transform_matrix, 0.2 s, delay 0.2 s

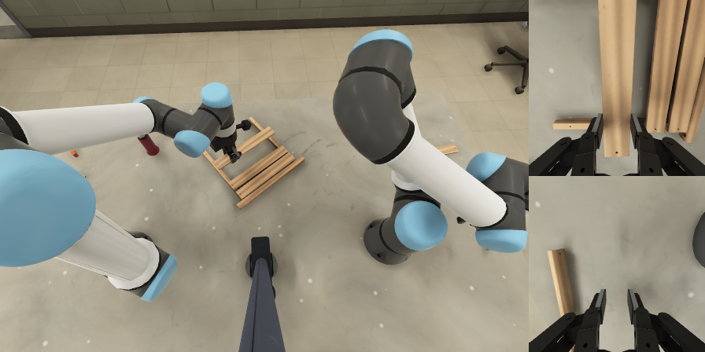R 95 -654 91, 0 0 -100, 22 98 0, 30. L 375 95 90, -1 1 -100, -81 -59 0, 37. Camera -97 -3 844, 45 -2 -89, -5 -100 0
right matrix: -0.976 0.220 0.002 0.095 0.220 0.976 -0.004 -0.654 -0.003 -0.004 -1.000 0.091; gripper: 0.030
left matrix: 0.590 -0.807 -0.007 0.375 -0.807 -0.590 0.007 0.095 -0.009 0.001 -1.000 0.090; gripper: 0.037

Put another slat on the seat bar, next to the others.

right matrix: -0.976 0.220 0.004 0.095 0.220 0.976 -0.004 -0.654 -0.005 -0.003 -1.000 0.091
left matrix: 0.589 -0.808 -0.001 0.374 -0.808 -0.589 0.000 0.094 -0.001 0.001 -1.000 0.064; gripper: 0.027
